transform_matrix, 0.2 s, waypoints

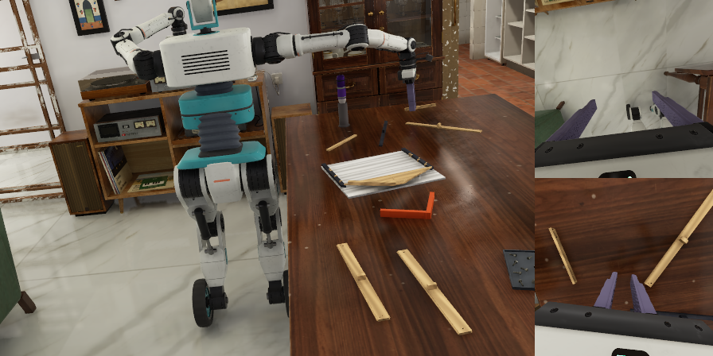R 209 -794 52, -2 -7 -100, -95 30 0, 31. L 512 184 273, 0 0 -100, 0 -100 0, 128. Base. Camera -1927 -278 663, 93 6 -37, 1 -99 -13
right matrix: -0.300 -0.954 -0.025 0.209 -0.951 0.301 -0.070 -0.794 0.074 0.002 -0.997 0.052; gripper: 0.031
left matrix: 1.000 0.000 -0.004 0.512 0.000 -1.000 0.004 0.184 -0.004 -0.004 -1.000 0.273; gripper: 0.128
base: 0.000 0.000 0.000

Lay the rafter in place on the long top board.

right matrix: -0.162 -0.986 -0.036 0.251 -0.966 0.166 -0.200 -0.800 0.204 0.003 -0.979 0.065; gripper: 0.024
